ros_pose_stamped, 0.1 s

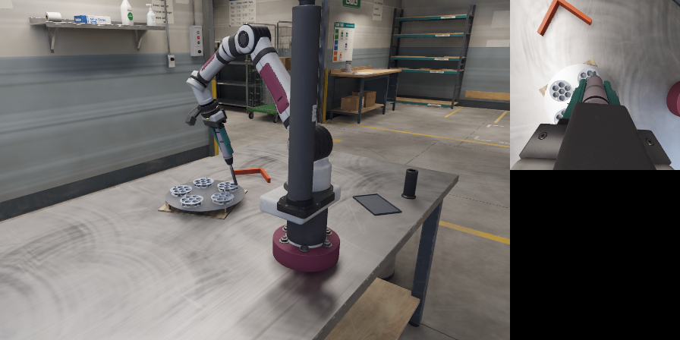R 408 -135 175, -14 -32 -94, -98 21 8, 32. Camera -425 704 510, 61 -72 -33, -77 -64 -1
pose: {position: {x: 0.4084, y: -0.1345, z: 0.1752}, orientation: {x: 0.625, y: -0.760, z: 0.082, w: 0.160}}
gripper: {position: 0.0324}

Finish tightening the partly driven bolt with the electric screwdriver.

pose: {position: {x: 0.4135, y: -0.1260, z: 0.1708}, orientation: {x: 0.621, y: -0.755, z: 0.092, w: 0.189}}
gripper: {position: 0.0000}
